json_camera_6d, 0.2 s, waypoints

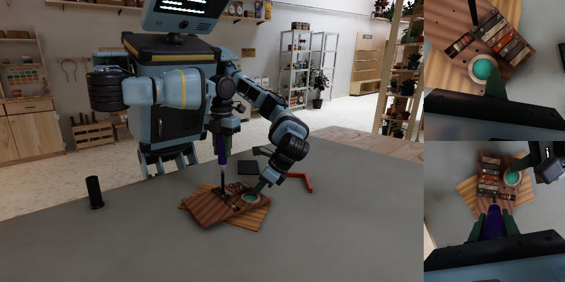R 34 37 774, 3 95 31, 78 17 -60, 34. L 155 173 827, -45 74 49, 44 -29 85, 0. Base. Camera 472, -3 -95 -31
{"right": {"position": [0.034, 0.037, 0.774], "rotation": [0.628, -0.264, 0.733, 0.778, 0.173, -0.604], "gripper": 0.034}, "left": {"position": [0.155, 0.173, 0.827], "rotation": [-0.776, -0.599, 0.199, 0.445, -0.295, 0.846], "gripper": 0.000}, "base": [0.000, 0.000, 0.000]}

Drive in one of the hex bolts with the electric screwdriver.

{"right": {"position": [0.035, 0.037, 0.773], "rotation": [0.628, -0.264, 0.733, 0.778, 0.174, -0.604], "gripper": 0.020}, "left": {"position": [0.155, 0.180, 0.830], "rotation": [-0.780, -0.593, 0.199, 0.443, -0.300, 0.845], "gripper": 0.000}, "base": [0.000, 0.000, 0.000]}
